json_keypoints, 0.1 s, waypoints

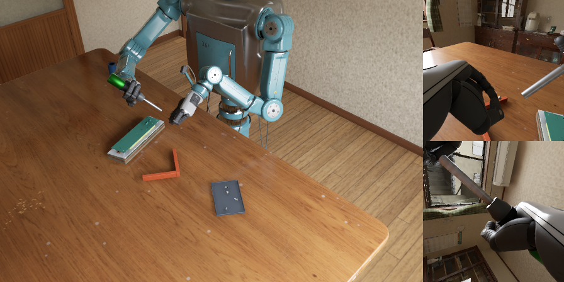R 638 1 258, 86 46 -22, -16 66 74, 0, tips 35 64 103, 20 38 68, 6 37 67. L 528 92 162, 51 -51 -69, -75 -66 -7, 0, tips 18 -39 106, 19 -52 107, 6 -45 63. Base. Camera 1345 928 1044, -60 -48 -64, -62 79 -1
{"right": {"points": [535.2, -54.4, 284.1, 640.1, -6.0, 250.2, 636.9, 7.1, 264.9], "thumb": [35.0, 63.8, 102.8], "index": [19.9, 37.7, 67.5], "middle": [5.6, 37.3, 67.1]}, "left": {"points": [466.9, 153.2, 244.6, 520.8, 85.4, 161.0, 535.9, 98.5, 162.5], "thumb": [18.0, -39.3, 105.7], "index": [19.5, -52.0, 107.5], "middle": [6.3, -44.9, 62.9]}, "base": [0.0, 0.0, 0.000]}

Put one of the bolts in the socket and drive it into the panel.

{"right": {"points": [524.2, -41.8, 271.2, 629.1, 6.7, 237.2, 625.8, 19.9, 251.9], "thumb": [34.5, 65.2, 101.9], "index": [21.3, 46.9, 56.7], "middle": [6.0, 44.3, 58.2]}, "left": {"points": [467.1, 152.3, 244.9, 521.1, 84.9, 161.0, 536.1, 98.0, 162.5], "thumb": [18.8, -42.4, 103.7], "index": [20.0, -48.6, 105.5], "middle": [6.2, -43.7, 64.3]}, "base": [-0.5, -0.3, 0.000]}
